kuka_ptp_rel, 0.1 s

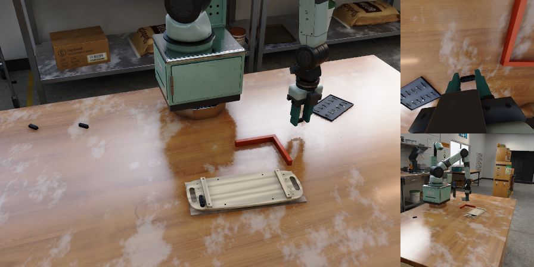R joints -54 50 -5 122 25 9 18, 250 263 810, -1 0 -100, 14 -99 0, 36. Camera 1178 -361 1541, -77 24 -59, 30 95 0

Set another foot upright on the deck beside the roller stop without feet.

PTP_REL {A1 1.69, A2 -0.34, A3 -0.12, A4 -1.81, A5 -2.76, A6 2.09, A7 -3.10}
GRIP(28.3)
